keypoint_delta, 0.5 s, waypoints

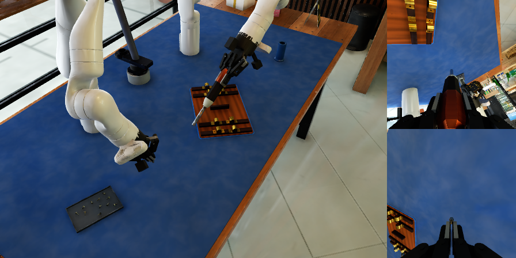R -137 747 653, 32 90 29, -87 40 -29, 2. L 100 612 875, -53 69 -49, 36 -34 -87, 30. Camera 1617, 0 70 72, 100 0 0

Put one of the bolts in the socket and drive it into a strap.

R520503517502493514521492503 L500499500489510526511490474
